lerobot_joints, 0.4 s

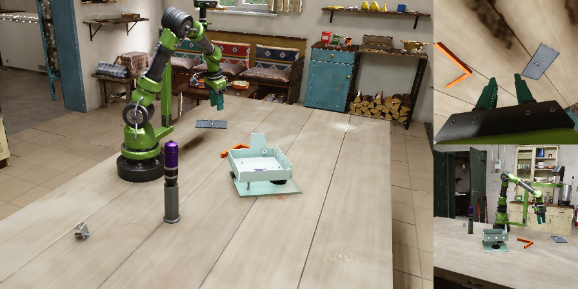R joints -19 22 65 113 -42 56 25, 109 391 912, 4 21 -98, -84 54 8, 38. Camera 668 -895 1361, -36 84 -41, 91 41 4
{"j1.pos": -19.0, "j2.pos": 21.8, "j3.pos": 64.7, "j4.pos": 112.7, "j5.pos": -41.6, "j6.pos": 56.2, "j7.pos": 25.2, "grip.pos": 40}

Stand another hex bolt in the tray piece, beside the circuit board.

{"j1.pos": -41.3, "j2.pos": 35.7, "j3.pos": 54.7, "j4.pos": 104.1, "j5.pos": -57.6, "j6.pos": 54.4, "j7.pos": 32.9, "grip.pos": 34}
